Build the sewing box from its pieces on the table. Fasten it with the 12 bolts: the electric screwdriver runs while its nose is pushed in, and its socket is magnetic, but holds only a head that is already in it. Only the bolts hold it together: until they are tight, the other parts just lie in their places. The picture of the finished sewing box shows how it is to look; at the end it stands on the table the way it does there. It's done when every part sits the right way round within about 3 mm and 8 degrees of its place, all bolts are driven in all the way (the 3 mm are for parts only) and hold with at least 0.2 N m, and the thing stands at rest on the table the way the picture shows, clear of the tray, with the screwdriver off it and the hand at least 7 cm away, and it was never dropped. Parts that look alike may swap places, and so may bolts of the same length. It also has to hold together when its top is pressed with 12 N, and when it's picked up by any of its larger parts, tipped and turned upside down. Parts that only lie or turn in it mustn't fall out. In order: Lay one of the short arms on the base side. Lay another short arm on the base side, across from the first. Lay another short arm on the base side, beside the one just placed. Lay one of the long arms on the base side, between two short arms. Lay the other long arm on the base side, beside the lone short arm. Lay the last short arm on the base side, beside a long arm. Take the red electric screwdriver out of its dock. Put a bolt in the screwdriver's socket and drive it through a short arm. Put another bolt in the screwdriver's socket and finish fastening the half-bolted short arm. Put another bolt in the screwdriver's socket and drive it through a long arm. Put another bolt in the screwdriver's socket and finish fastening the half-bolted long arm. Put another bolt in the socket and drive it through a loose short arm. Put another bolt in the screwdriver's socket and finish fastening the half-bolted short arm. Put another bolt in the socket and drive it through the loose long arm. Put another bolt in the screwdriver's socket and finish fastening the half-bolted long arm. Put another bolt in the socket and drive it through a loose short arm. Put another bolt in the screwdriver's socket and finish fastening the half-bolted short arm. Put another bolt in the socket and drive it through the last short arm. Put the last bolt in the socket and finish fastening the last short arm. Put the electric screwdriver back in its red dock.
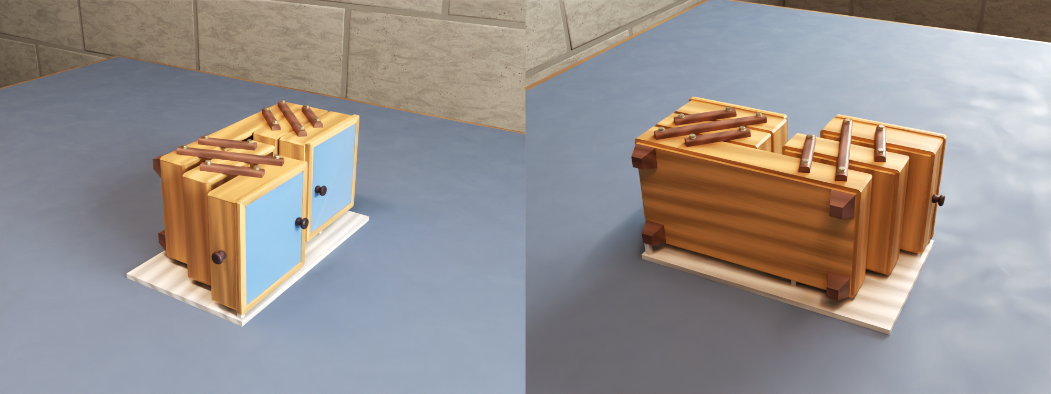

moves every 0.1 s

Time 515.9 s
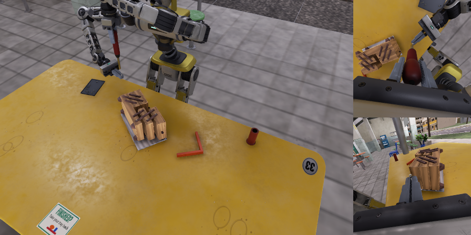C547 R423713529573511432432500427002e362665621 L423657529498600499514501599035e488617499

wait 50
L500501501
L500505501
L501511501
L501516501
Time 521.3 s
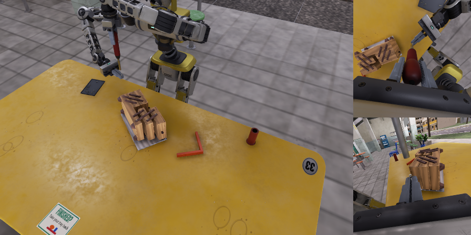C547 R423713529573511432432500427002e362665620 L423659529498600499514501599035e488618498

L500517502
L500516502
L500512501
R500499500 L501508500
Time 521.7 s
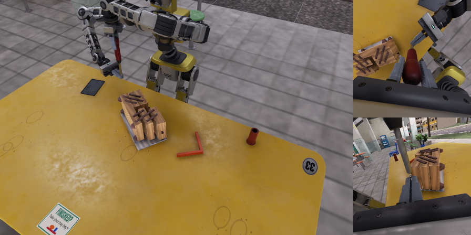C547 R423713529573511432432500427002e362665620 L423666530498600499514501599035e487621496

L501505500
L500505500
L500506500
L500508500
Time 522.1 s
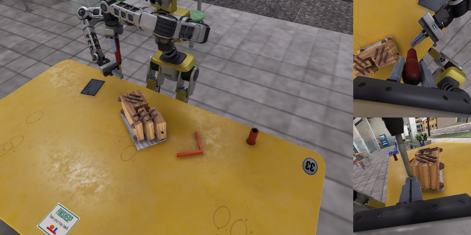C547 R423714529573512432432500427002e362665621 L423668529498600500514501599035e487622496

L500508501
L499508501
hold
hold
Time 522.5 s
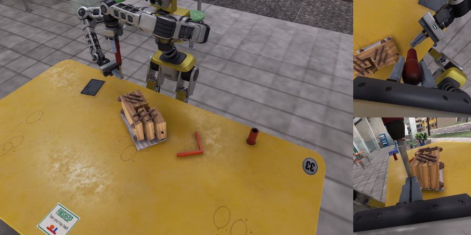C547 R423714529572513432432500427002e362665621 L422670530498600499514501599035e487623496

L500503500
L500502500
L500500501
L500499501
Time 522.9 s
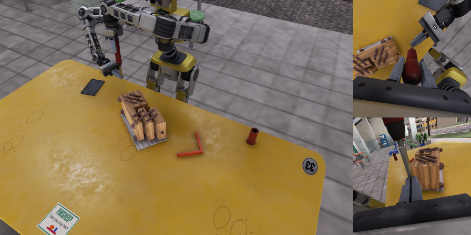C547 R423714529573512432432500427002e362665621 L423670530498600499514501599035e487622496

L500498501
hold
L500500501
hold
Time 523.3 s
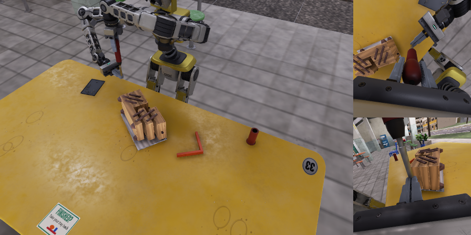C547 R423713529573511432432500427001e362665621 L423669530498600499514501599035e487622496

hold
hold
hold
hold
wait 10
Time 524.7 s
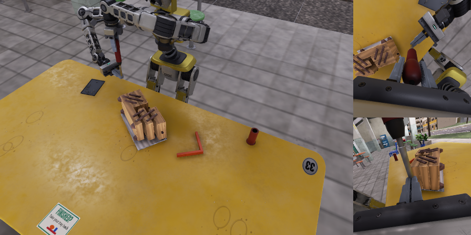C547 R423713529573512432432500427001e362665621 L423669530498600499514501599035e487622496

hold
hold
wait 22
R500500500500500500515
R500500500500500500513
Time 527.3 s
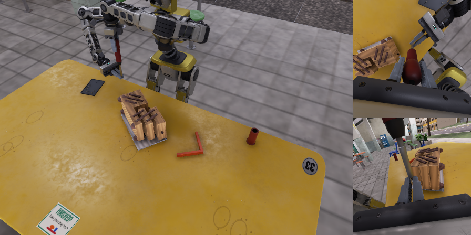C547 R423713529573511432432500427016e362665621 L423669530498600499514501599035e487622496

hold
R500500500
hold
hold
R499501502 L500497500
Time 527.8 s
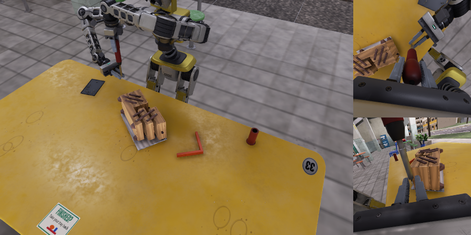C547 R423713529573511432432500427014e362665621 L423669530498600499514501599035e487622496

R497501504 L500496500
R492501507501501499500 L500493500
R487502511504501498500 L501490499
R483503513509502497500 L504489495
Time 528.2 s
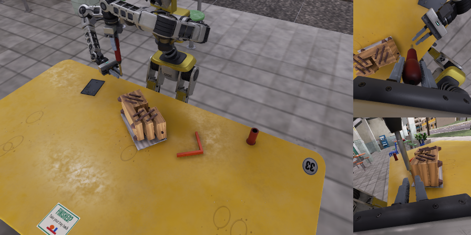C547 R419714532572513432431504428014e363663624 L423666529498600499514501599035e487621496

R482504511515504495500 L510491488
R482506508521506493500 L518494478
R483508506525508492500 L526497469
R484508506528508491500 L530500463
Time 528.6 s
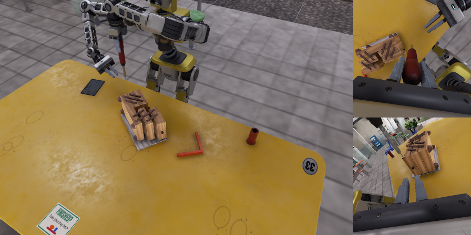C547 R411717536568528432427533441014e365659630 L431665519498600499514501599035e495621490

R485508506528508491500 L530501461
R485508507528509491500 L530500460
R484508507528510491500 L531500459
R485508507527511491500 L532501458
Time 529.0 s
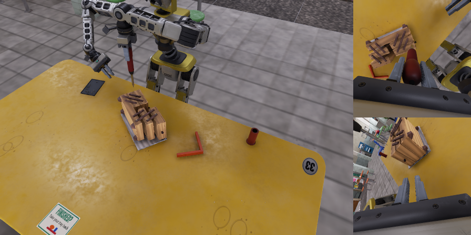C547 R404720539564546438427562470014e367657634 L445665502498600499514501599035e511625481

R485507506526513492500 L532501459
R484507506525515493500 L532501460
R484507507525516493500 L533500461
R484508507524517493500 L533500461e535506496
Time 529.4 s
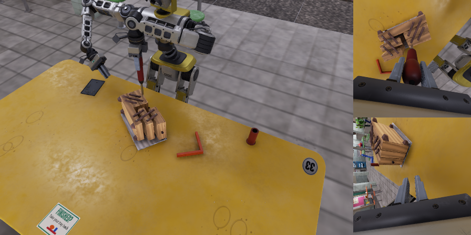C547 R398723542557561445432573511014e368655635 L459666484498600500514501599035e527629477

R483508507524518494500 L532500461
R483508508524519495500 L529501464
R484508508523520495500 L524504469
R484507507522520496500 L517504478
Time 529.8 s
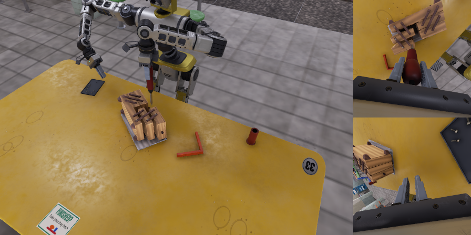C547 R391727545547575453447567552014e368654636 L470668470498600500514501599035e539633476

R483506507521521497500 L509504488
R482506507521523498500 L504503495
R482507507520524498500
R483507507519524498500
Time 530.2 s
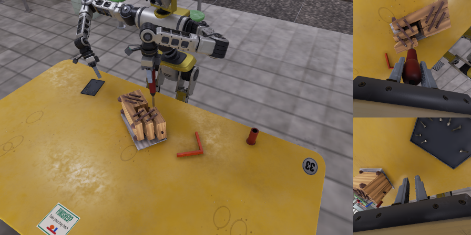C547 R383729548536586463472547583014e367654635 L472669467499600500514501599035e542634476

R483507508519524499500
R483507508518524500494
R483506508516525501500
R483505508514526502500
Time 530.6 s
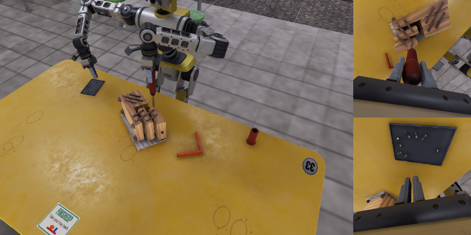C547 R376732551524594475505524597006e366655633 L472669467499600499514501599035e542634476

R483505507513526504500
R483506507513527505500
R482506508512528505500
R482506508512528505500
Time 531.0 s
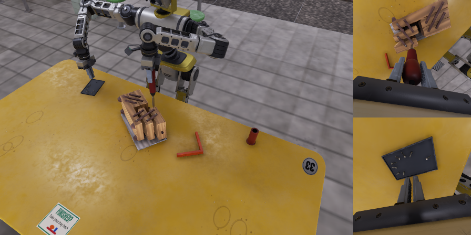C547 R368735555510599486542509590006e365656631 L472669467498600499514501599035e542634476

R483505508512527506500
R486507507511524505500
R489509506508519504500
R492510504505513503500
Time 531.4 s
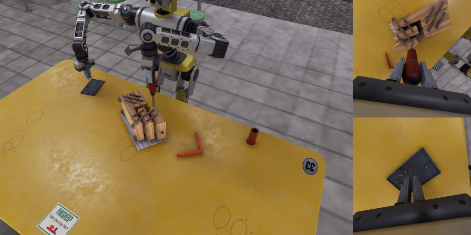C547 R362738557501600498569501573006e364659627 L472669467498600499514501599035e542634476

R496509502503507502500
R499507501
hold
hold
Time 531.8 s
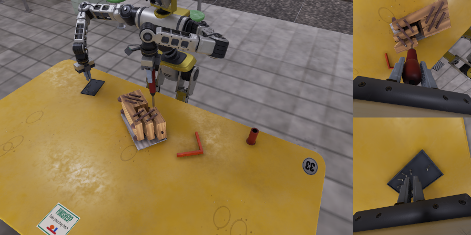C547 R362740558500600500571500570006e363660625 L472669467498600499514501599035e542634476

hold
hold
hold
hold
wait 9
